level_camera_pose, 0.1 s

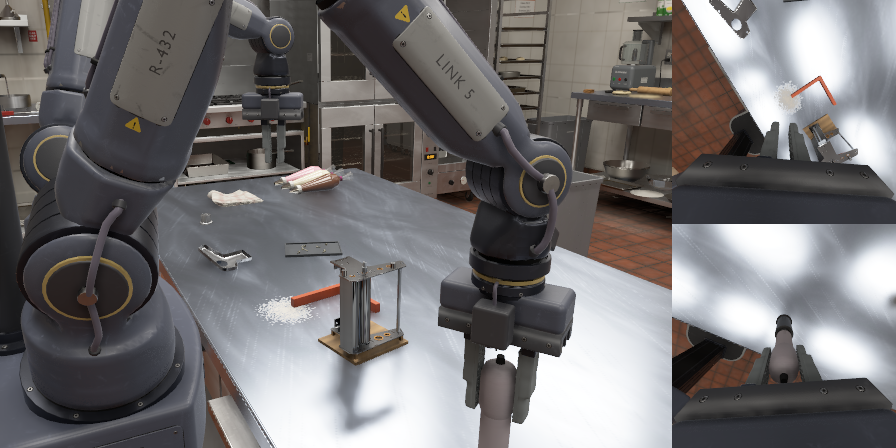R 154 330 491, 0 100 0, 84 0 -54, 35. L -121 214 1138, -1 100 0, 100 1 -6, 13. Base. Camera 529, 0 30 96, 100 0 0
R538583373500600500584500446035 L470554535499600500600501494013 B500500500

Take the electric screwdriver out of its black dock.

R538574373500600500584500446000 L470553535
